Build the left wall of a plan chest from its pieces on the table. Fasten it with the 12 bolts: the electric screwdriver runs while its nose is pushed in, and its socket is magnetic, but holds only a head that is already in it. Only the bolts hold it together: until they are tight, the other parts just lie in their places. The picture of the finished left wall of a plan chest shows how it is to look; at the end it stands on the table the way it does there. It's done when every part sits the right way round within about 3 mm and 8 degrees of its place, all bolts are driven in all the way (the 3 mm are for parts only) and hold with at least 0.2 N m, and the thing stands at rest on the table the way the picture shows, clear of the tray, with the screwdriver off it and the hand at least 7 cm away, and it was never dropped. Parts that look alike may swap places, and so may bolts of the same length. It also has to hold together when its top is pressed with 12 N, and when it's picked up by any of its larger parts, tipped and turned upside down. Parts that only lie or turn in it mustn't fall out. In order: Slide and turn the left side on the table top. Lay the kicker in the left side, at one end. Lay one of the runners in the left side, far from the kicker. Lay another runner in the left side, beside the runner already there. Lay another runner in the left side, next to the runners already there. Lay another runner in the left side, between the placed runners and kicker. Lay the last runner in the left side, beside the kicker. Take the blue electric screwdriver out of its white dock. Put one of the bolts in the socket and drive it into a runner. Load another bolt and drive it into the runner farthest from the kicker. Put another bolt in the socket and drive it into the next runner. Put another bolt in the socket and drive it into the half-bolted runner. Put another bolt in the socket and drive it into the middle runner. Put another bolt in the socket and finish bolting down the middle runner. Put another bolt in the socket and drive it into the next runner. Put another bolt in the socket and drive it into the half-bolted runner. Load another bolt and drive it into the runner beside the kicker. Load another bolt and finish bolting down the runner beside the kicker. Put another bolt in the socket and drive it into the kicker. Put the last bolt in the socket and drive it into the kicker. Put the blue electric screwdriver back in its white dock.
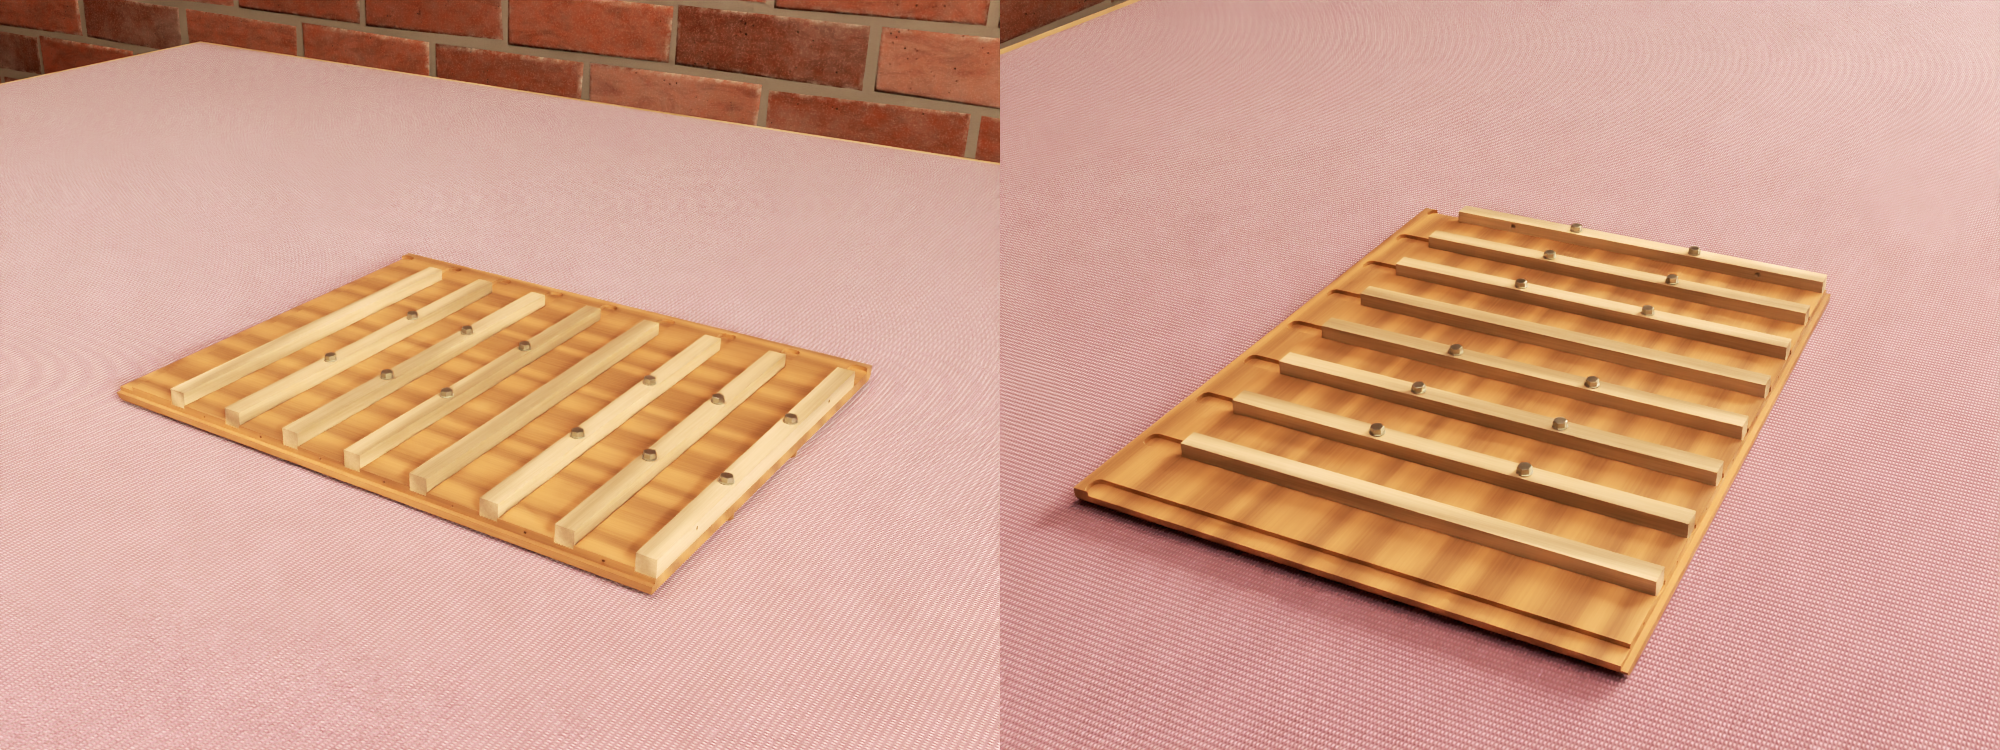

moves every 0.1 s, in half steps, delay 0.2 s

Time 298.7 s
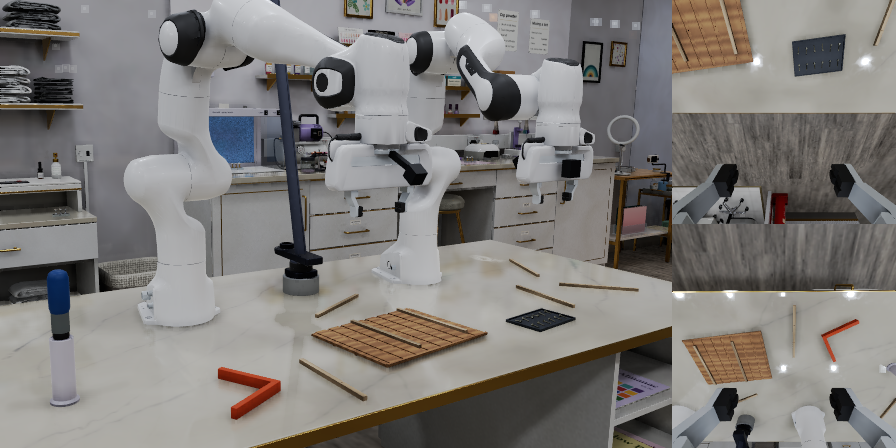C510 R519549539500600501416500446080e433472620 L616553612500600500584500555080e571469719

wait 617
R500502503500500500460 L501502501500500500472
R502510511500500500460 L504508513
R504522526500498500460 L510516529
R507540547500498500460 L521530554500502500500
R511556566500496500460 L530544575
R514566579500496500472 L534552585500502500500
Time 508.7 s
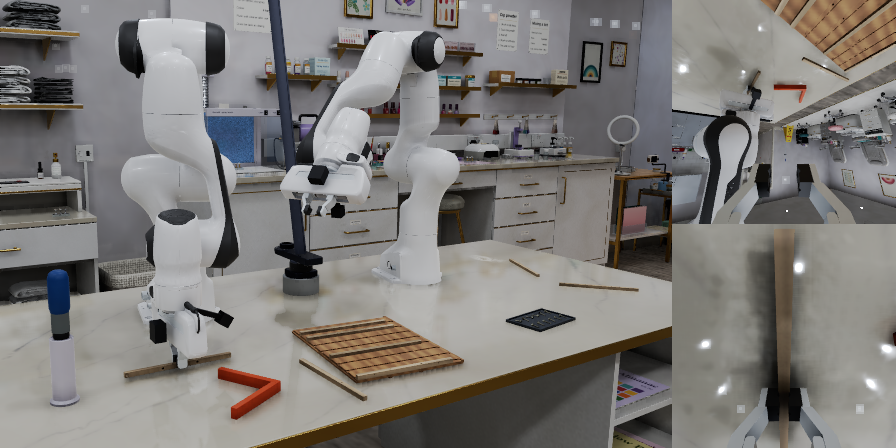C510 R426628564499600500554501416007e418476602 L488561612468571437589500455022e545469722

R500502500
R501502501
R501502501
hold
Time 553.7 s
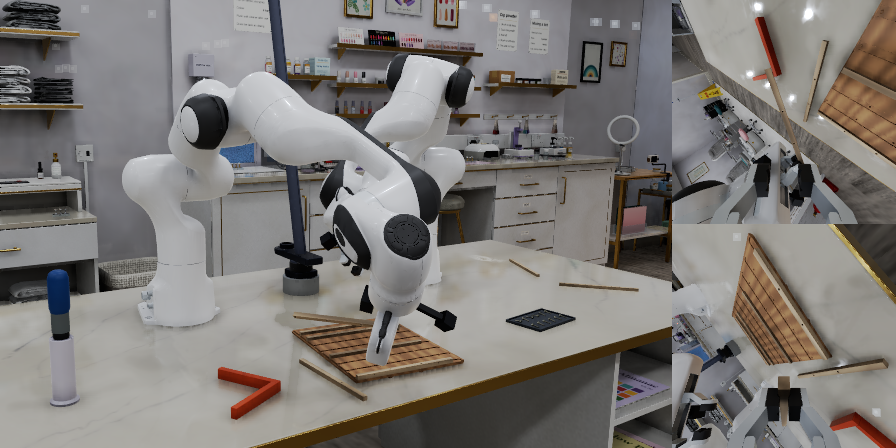C510 R525599543498569573470569434007e452511583 L509583571468571437555568549024e558489683

L497536457504488510500
L489532467500496503500
R500500500 L487526479
L492516488
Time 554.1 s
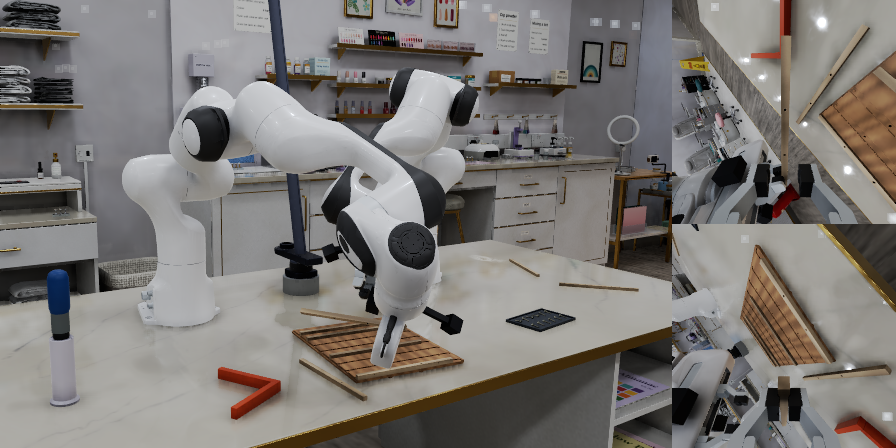C510 R527599542499566575468571437007e453515581 L512591560468571437532570563024e559499675

hold
L496502498500500500500
hold
hold
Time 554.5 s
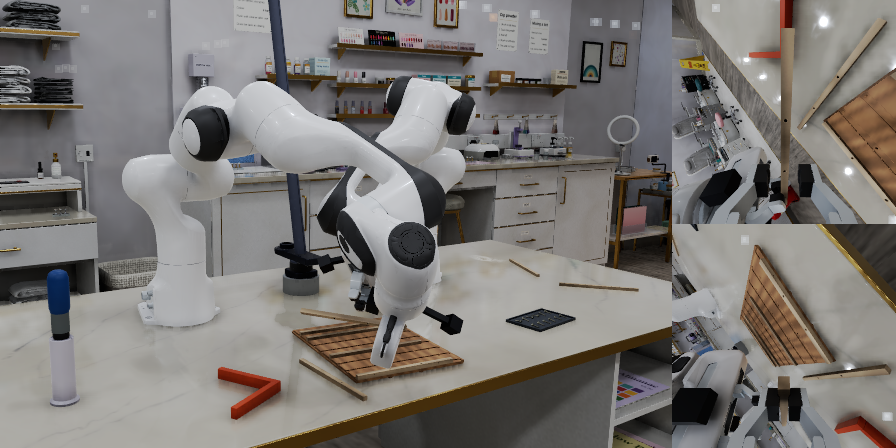C510 R527599542499566575468571437007e453515581 L510595557468571437532571563024e557503673

hold
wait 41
L500504497
L500508494
L496516490499502499500
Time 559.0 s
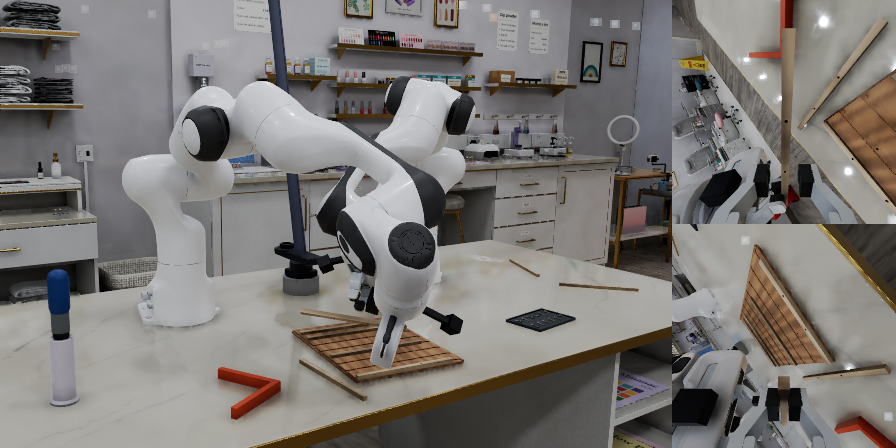C510 R527599542499566575468571437007e453515581 L510595557468571437532571563024e557503673

L494518487
L494518487
L495516488
L493510490
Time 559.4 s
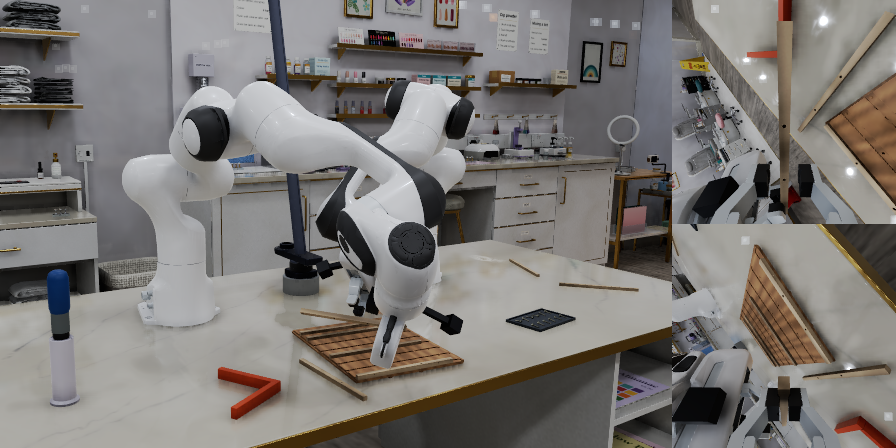C510 R527599542499566575468571437007e453515581 L509597555468571437533571563024e556506671

L495508494
hold
L500502500
L500502500500500500476
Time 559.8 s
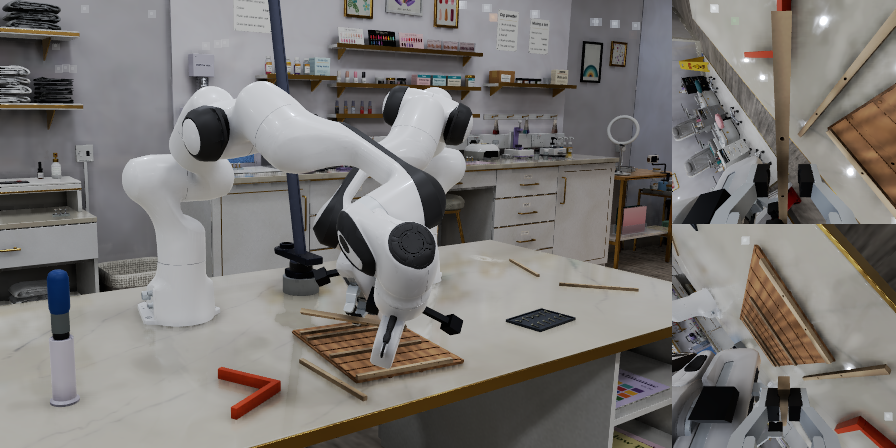C510 R527599542499566575468571437007e453515581 L508600552468571437533571562024e555509669

hold
hold
hold
hold
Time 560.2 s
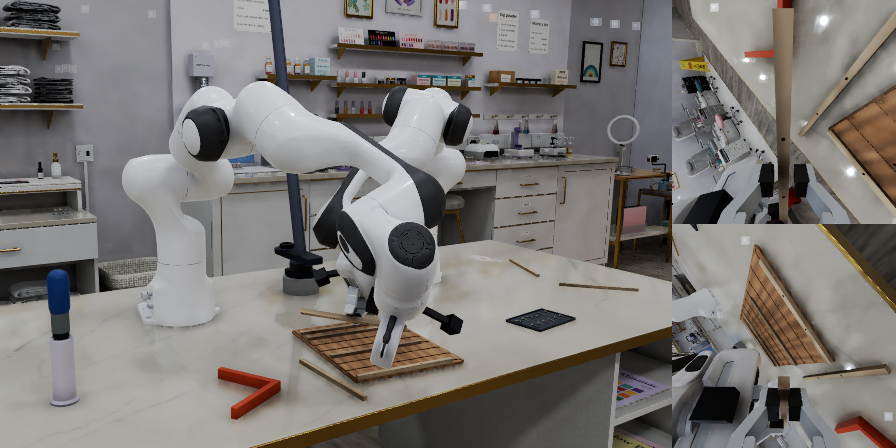C510 R527599542499566575468571437007e453515581 L508600552468571437533571562010e555509669

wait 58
R500500500500500500517
hold
hold
hold
hold
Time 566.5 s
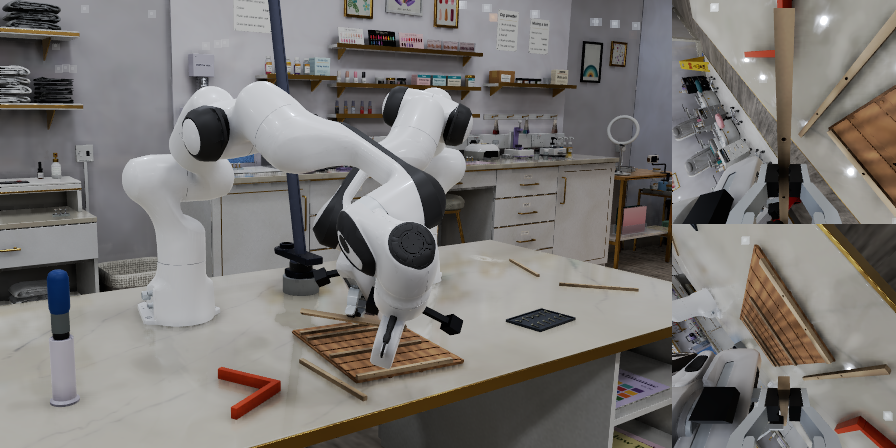C510 R527599542499566575468571437014e453515581 L508600552468571437533571562008e555509669

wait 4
R500498497
R500496494
R501490489
R500482479 L501502504503498500500
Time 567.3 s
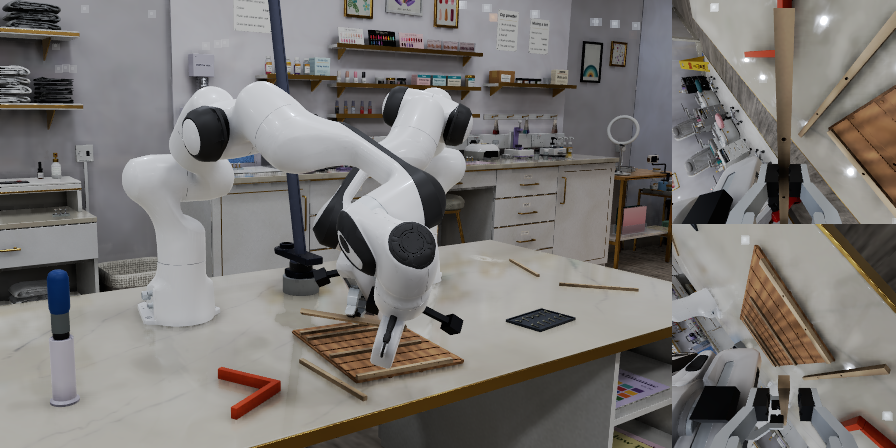C510 R527599542499566575468571437024e453515581 L508600552468571437533571562008e555509669

R499472466499500501500 L501506516511494501500
R489472461492500500500 L501512534523486501500
R473484467477498499500 L502522560538476501500
R452496473462496496500 L505530581551466500500e429446547
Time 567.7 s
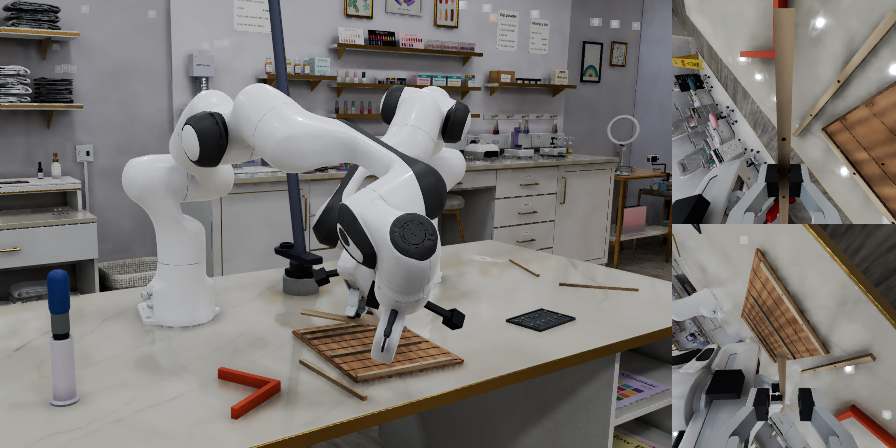C510 R526595537499567574468570436024e453517580 L508601555469574440531567567008e554508670

R436508479449494497500 L511528590555458499500
R419514481441494497500 L516524593554454495500
R406518485437494495500 L516522599551454494500
R397518484437492495500 L513520601549452491500
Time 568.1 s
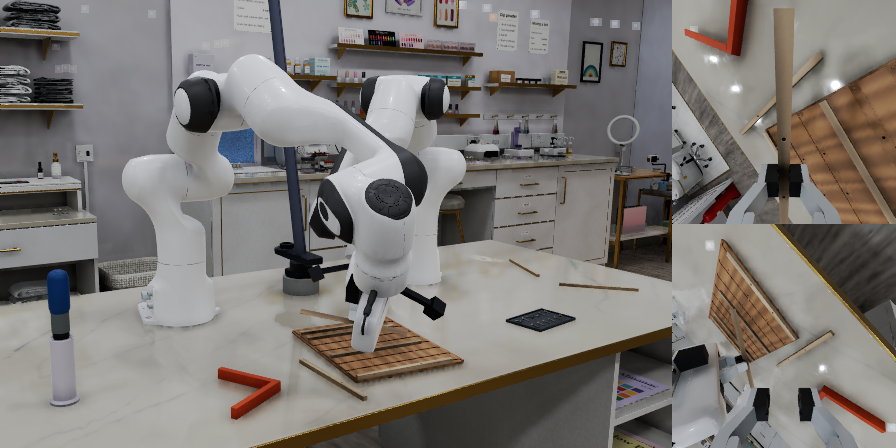C510 R516595531498585553471550419024e449503586 L510607571481591463509539591008e541499678

R397518487441492497500 L514522600542450490500
R404516489451492499500 L510526593536452489500e463486533
R427512493466494498500 L510538580527458492500e458500525
R455508497480496499500 L505544560519468494500e454512517
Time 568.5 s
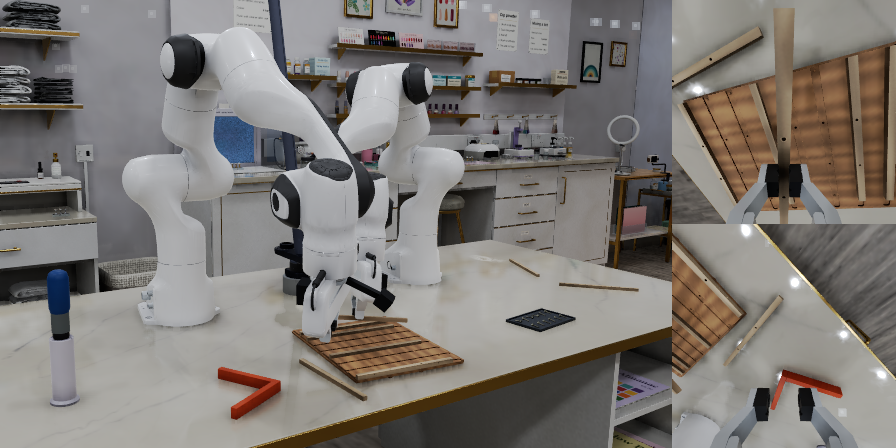C510 R495599528499599514476513404024e439483600 L512612592494599489476510597008e532492688

R480502499 L504546537510480496500e456522507
L503538519503490497500
R499500499 L502528509e476520497
L501518501
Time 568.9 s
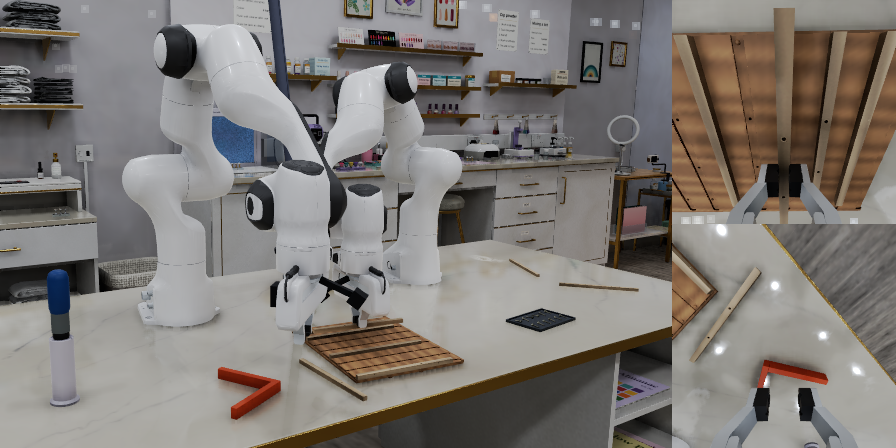C510 R487601527500600501479501402024e435479605 L514620602498600500457500590008e524494691

hold
hold
hold
hold
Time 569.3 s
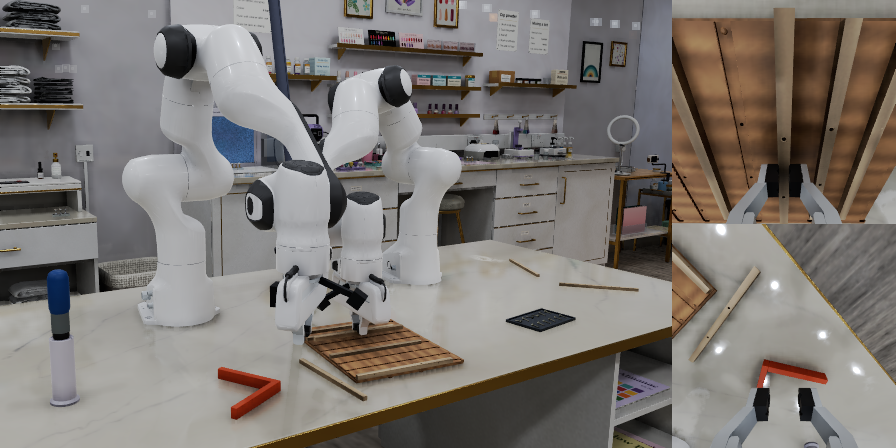C510 R487601527500600501479501402024e435479605 L514623603499600499456500590008e521497691

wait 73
L500502500497500497500e487504506
L500504500493500495500
L499508501488500492500e468510518
L500508500484500491500e459514523
L499510501484500491500
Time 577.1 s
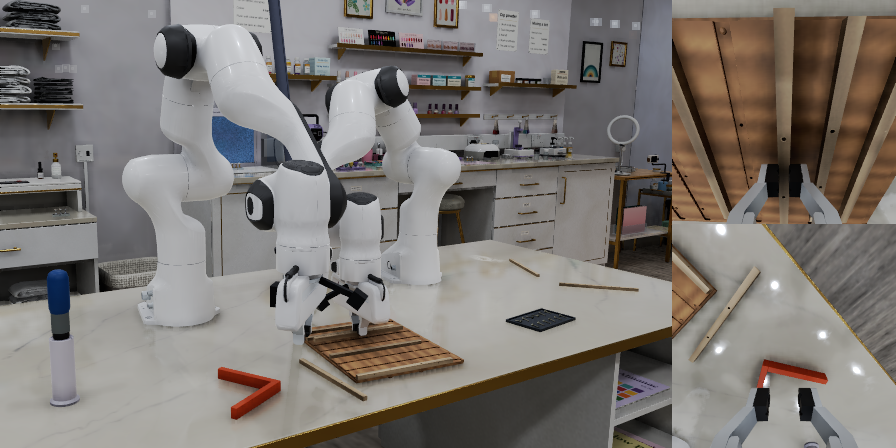C510 R487601527500600501479501402024e436479605 L514624603501600496456504590008e519497692

L503508500488500492500e471514515
hold
L499504501e483510508
L500504500
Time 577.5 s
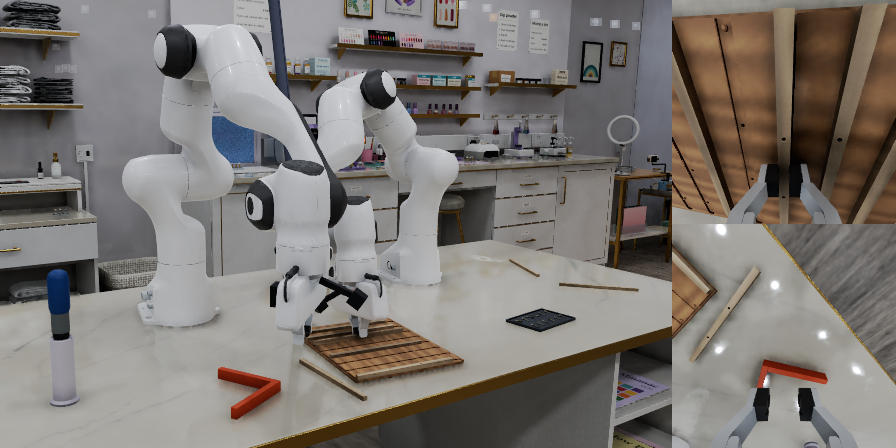C510 R487601527500600501479501402024e436479605 L514625603506599486457515589008e512500695

L499504501e487508506
hold
hold
L500502500
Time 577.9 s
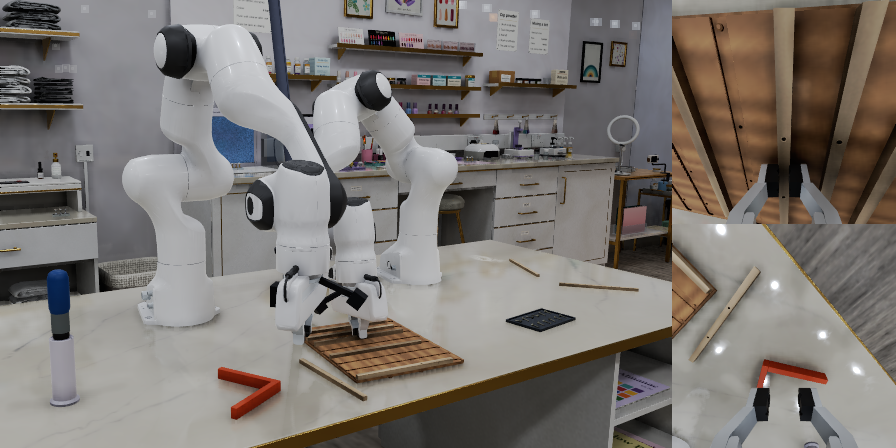C510 R487601527500600501479501402024e435479605 L514626603506599486457515589008e510501697

L500502503
hold
L499502501503500503500
L499502501508500503500
L499502501512500505500
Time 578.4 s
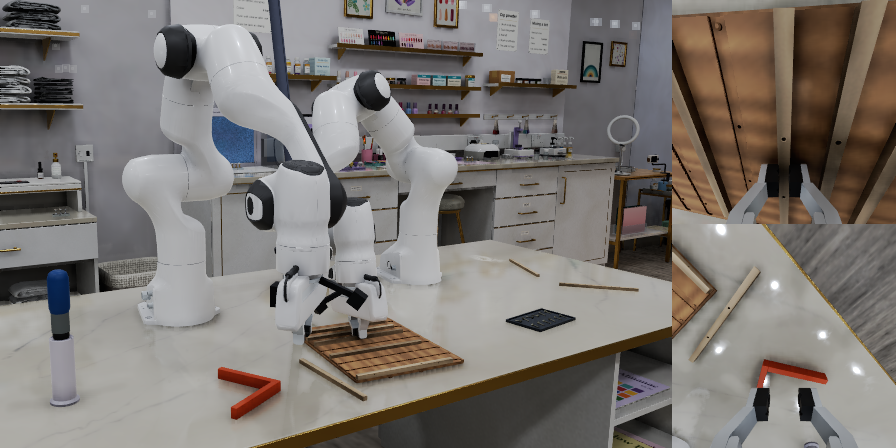C510 R487601527500600501479501402024e436479605 L514626603506599486457515589008e509502697

L499502501514500506500
L499502501515500508500
L499502501511500506500
L500502500507500505500
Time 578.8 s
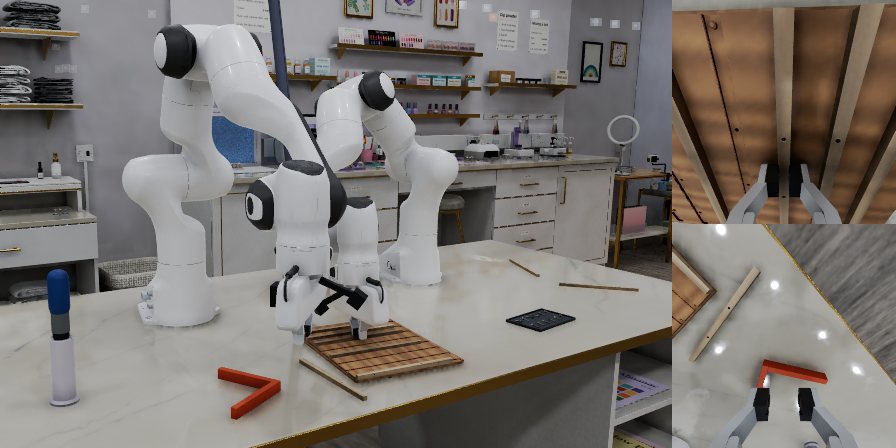C510 R487601527500600501479501402024e435479605 L514626603502600495456506590008e511501695

hold
L501504501501500501500
hold
hold
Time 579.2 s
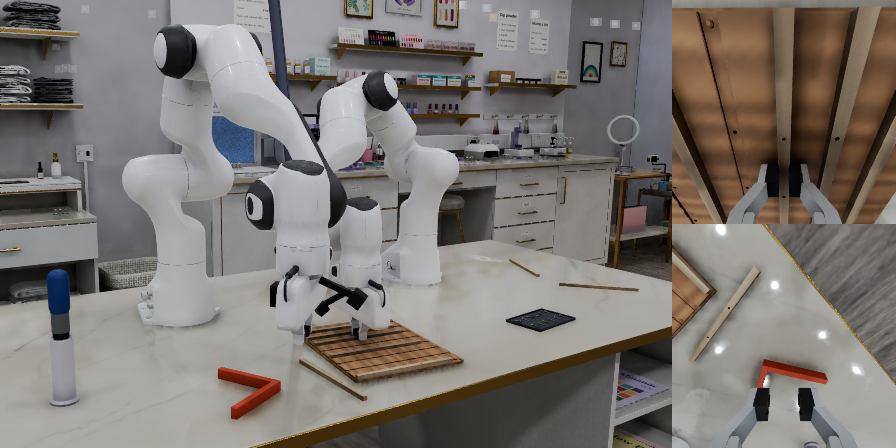C510 R487601527500600501479501402024e435479605 L514626603500600500456500590008e513501693

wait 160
R501502504500504500528
R502508511500512500500 L501502501
R506516522500524500500
R506528537500540500500
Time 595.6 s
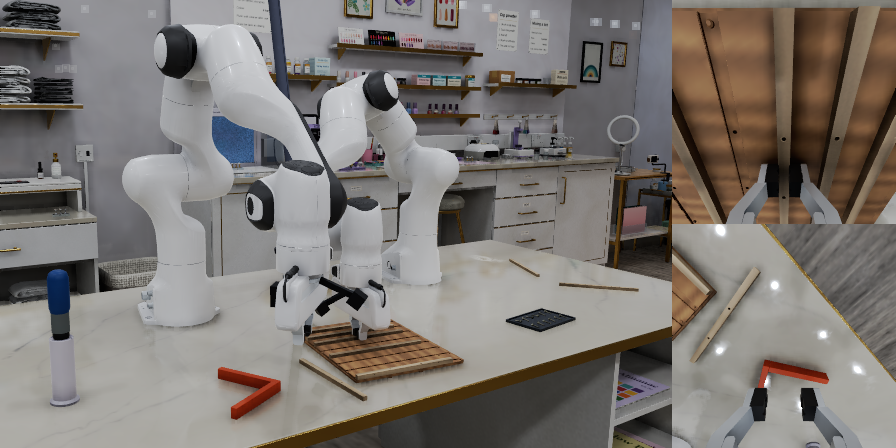C510 R487601527500600501477501403036e436479605 L514626603499600500456500590008e513501693

R510534550500552500500 L500500500501500499514
R511534557499558501500
R511530554499558501500
R510530550500554500500
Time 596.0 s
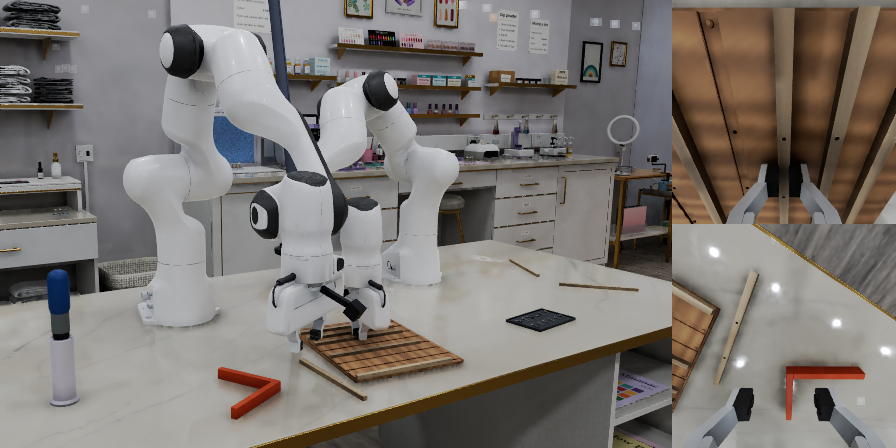C510 R489607535500600501448501415052e438479606 L514626603500600500456500590008e513501693

R508532541500546500500
R507530532500532500500 L503496500
R503522519500518500500 L503490500
R500512506 L501478499
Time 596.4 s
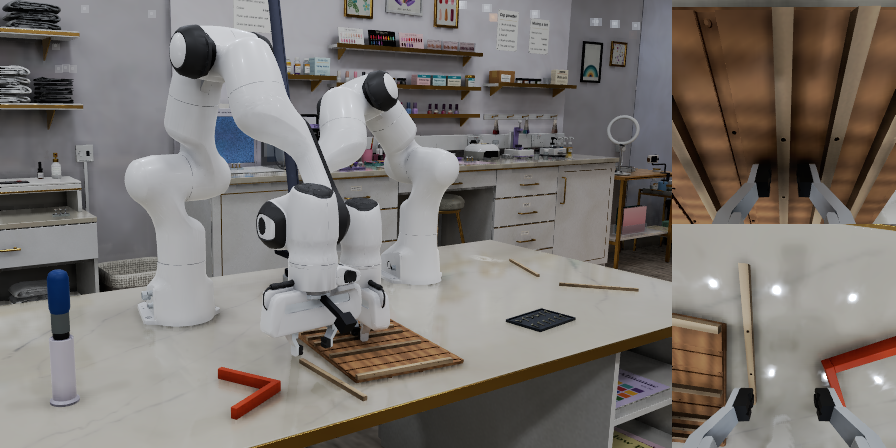C510 R490612544499600501422500438052e442479609 L514626603500600500456500590022e513501693

L499464499499502501500
L503448500499508501500
L513442502500518500500
L528444504501532499500
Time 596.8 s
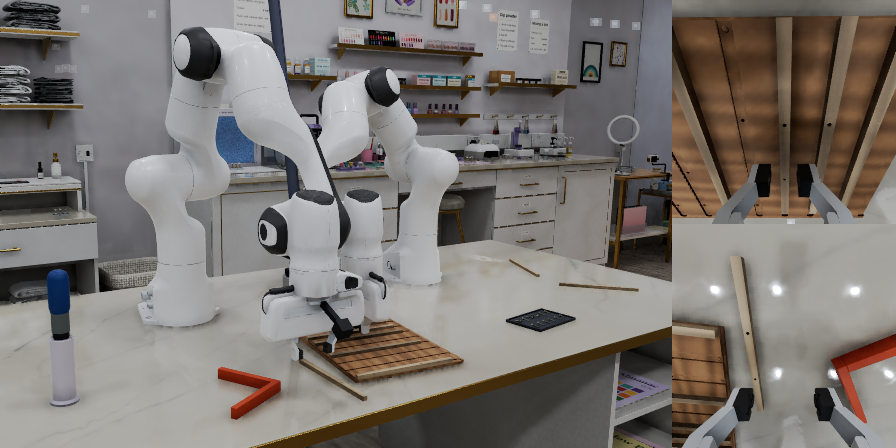C510 R491615547499600501417500444052e443480609 L514621603499600499457500590022e514499695

L539450505501546499500
L548454505500556500500
L554456506500558500500e540464512
L552458504501558499500
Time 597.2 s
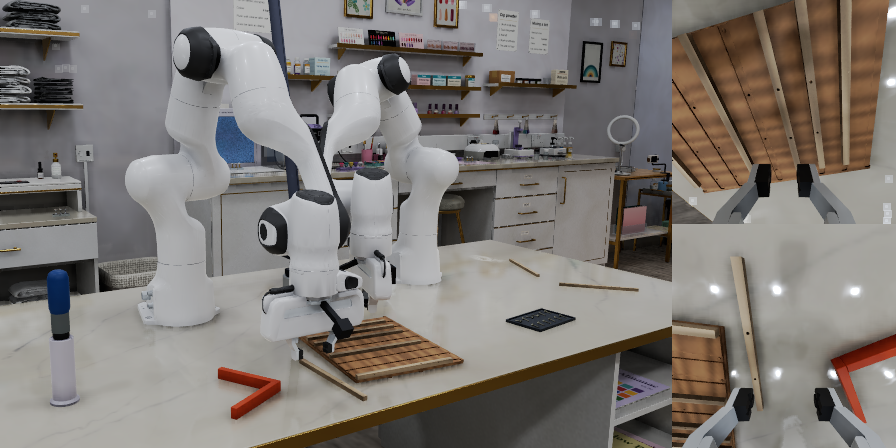C510 R491615547499600501417500444052e443480609 L520610604500600500483500599022e520490698

L544464504501550499500
L532474503501536499500
L518484502500522500500
L508492500500510500500
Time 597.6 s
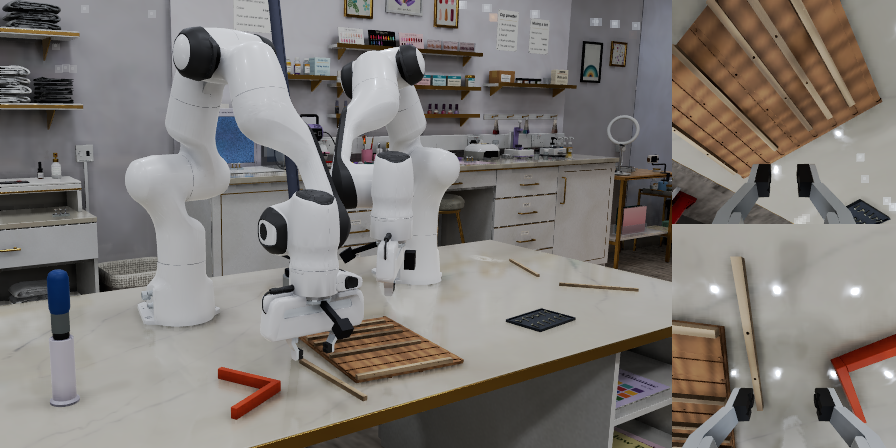C510 R491615547499600501417500444052e443480609 L530601605500600500522500597022e529483701

hold
hold
hold
hold
hold
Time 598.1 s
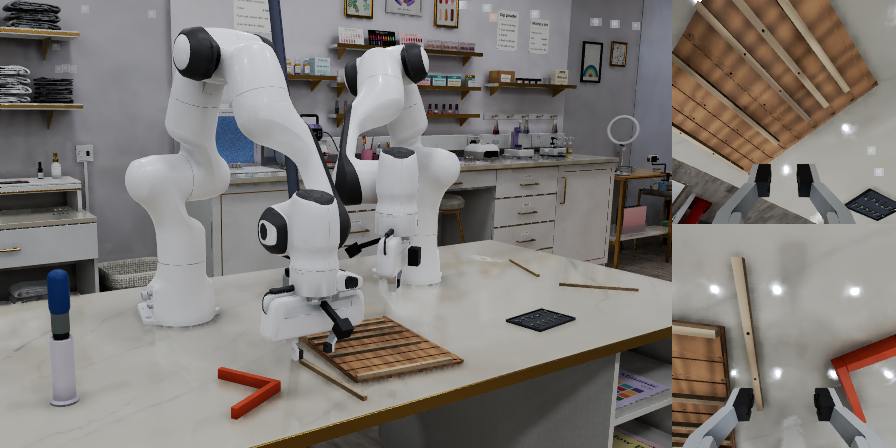C510 R491615547499600501417500444052e443480609 L532600605500600500529500596022e532481702

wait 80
R501500501e489500491
R503502503500500500472
R508506506
R520514514
R531526520501500499500
